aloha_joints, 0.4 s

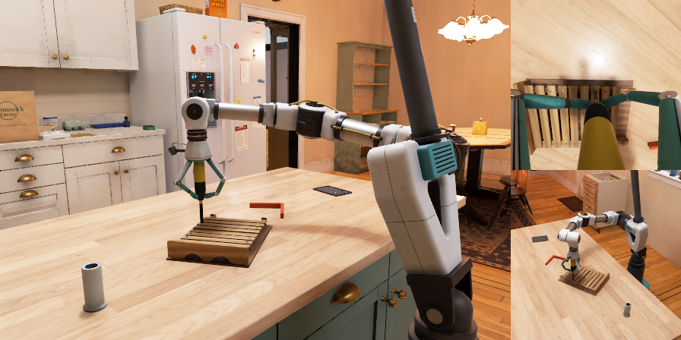R joints 117 1 -93 47 -82 96 -45, 704 97 98, 2 -3 -100, 3 -100 3, 21, tips 0 -16 166, 15 9 166, -14 9 166. Torso joints 157. Base. Camera -236 830 446, 68 -71 -20, -72 -69 -1
[2.040, 0.012, -1.622, 0.828, -1.429, 1.677, -0.782, 0.12, 0.000, -0.016, 0.166, 0.015, 0.009, 0.166, -0.014, 0.009, 0.166, 0.157, 0.000, 0.000, 0.000]

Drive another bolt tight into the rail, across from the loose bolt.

[2.026, 0.014, -1.567, 0.830, -1.478, 1.705, -0.776, 0.03, 0.000, 0.000, 0.156, -0.014, -0.006, 0.143, 0.012, -0.004, 0.147, 0.154, 0.000, 0.000, 0.000]
